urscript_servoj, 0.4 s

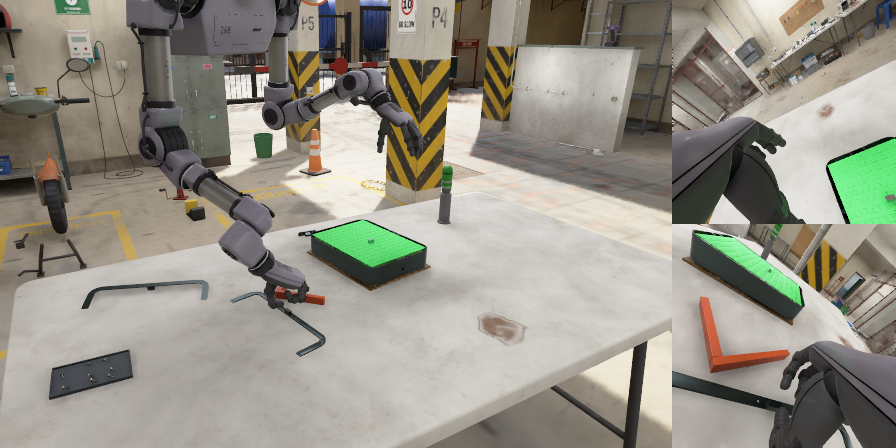R joints -9 3 78 42 -51 -73, 334 -201 24, 1 1 -100, 62 78 1, 11, tips 15 28 108, 22 65 110, 5 44 74, -11 40 66, -27 38 60. L joints -14 7 130 11 -74 -4, 400 270 320, 8 -2 -100, -98 17 -9, 96, tips 15 13 122, 26 -106 124, 5 -106 125, -16 -106 122, -40 -102 103. Torso joints 676. Base. Camera 951 -1031 641, -47 80 -37, 87 50 -1
servoj([-0.1561, 0.0509, 1.3575, 0.7266, -0.8855, -1.2656]) # right
rq_move(224) # right
set_thumb([0.015, 0.028, 0.108]) # right
set_index([0.022, 0.065, 0.110]) # right
set_middle([0.005, 0.044, 0.074]) # right
set_ring([-0.011, 0.040, 0.066]) # right
set_little([-0.027, 0.038, 0.060]) # right
servoj([-0.2439, 0.1267, 2.2776, 0.1987, -1.2996, -0.0760]) # left
rq_move(0) # left
set_thumb([0.015, 0.013, 0.122]) # left
set_index([0.026, -0.106, 0.124]) # left
set_middle([0.005, -0.106, 0.125]) # left
set_ring([-0.016, -0.106, 0.122]) # left
set_little([-0.040, -0.102, 0.103]) # left
set_torso([0.676])
set_base([0.000, 0.000, 0.0000])

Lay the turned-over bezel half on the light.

servoj([-0.1370, 0.0528, 1.3072, 0.7467, -0.8633, -1.2944]) # right
set_index([0.022, 0.065, 0.109]) # right
set_middle([0.005, 0.044, 0.075]) # right
set_ring([-0.011, 0.040, 0.067]) # right
set_little([-0.039, -0.102, 0.104]) # left
set_base([0.000, 0.000, -0.0001])
